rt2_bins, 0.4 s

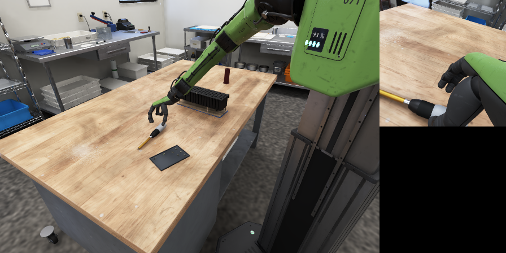R 258 -622 66, 31 23 -92, 58 -81 0, 51, tips 15 14 124, 24 80 125, 6 80 125, -10 40 66. Base. Camera 536 238 606, -40 -74 -54, -88 47 0

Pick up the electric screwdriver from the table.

0 122 126 103 122 120 123 118 128 128 128 128 128 128 128 128 128 128 128 128 128 128 128
